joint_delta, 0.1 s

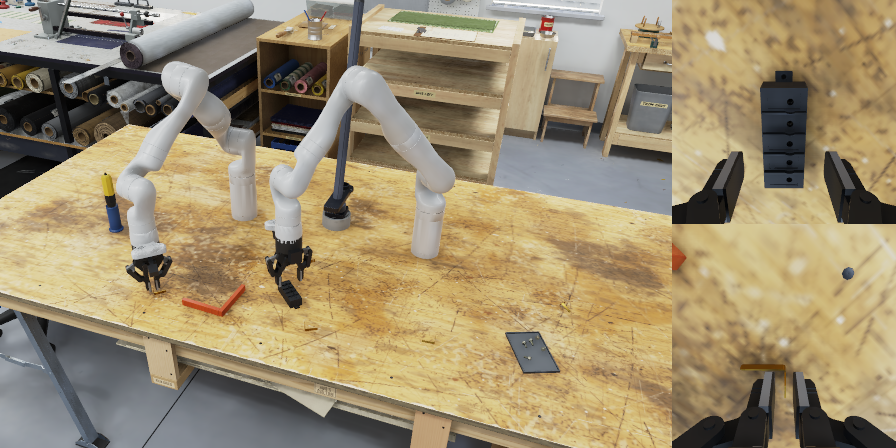R joints 2 45 12 94 -13 43 60, 563 -378 41, 0 0 -100, 70 -72 0, 13. L joints 45 41 6 93 -6 46 99, 440 -1 75, 0 0 -100, -71 71 0, 56. Camera 1671 512 1078, -81 -25 -53, -31 95 3

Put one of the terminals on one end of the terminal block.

R497498497505498493503487
